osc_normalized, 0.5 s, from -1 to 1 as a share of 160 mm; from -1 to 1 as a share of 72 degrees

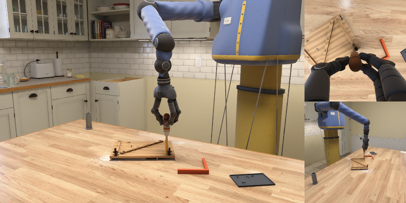R 767 150 188, -7 1 -100, -38 92 4, 18, tips 0 -25 175, 15 19 177, -15 12 176. Base. Camera 1505 1152 523, -54 -82 -19, -83 55 0

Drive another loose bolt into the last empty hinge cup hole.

[0.001, 0.001, -0.012, 0.000, 0.000, 0.000, 0.97, 0.000, 0.000, 0.000, 0.000, 0.000, 0.000, 0.000, 0.000, 0.000, 0.000, 0.000, 0.000]
